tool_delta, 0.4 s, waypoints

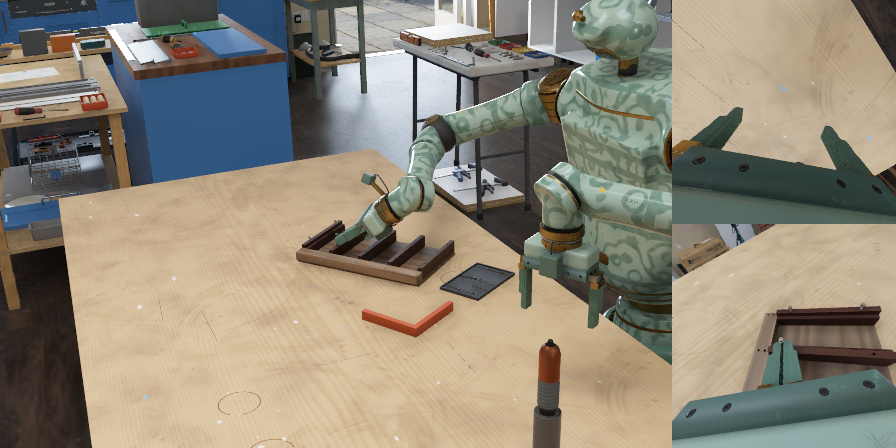R -32 782 1832, -80 56 23, 28 0 96, 2. L 329 696 1282, 0 100 0, 76 0 -65, 110. Base. Camera 1598, -2 38 93, 100 6 0

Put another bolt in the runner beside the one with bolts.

R498500502500500500499 L500500500500500500501 B500500500
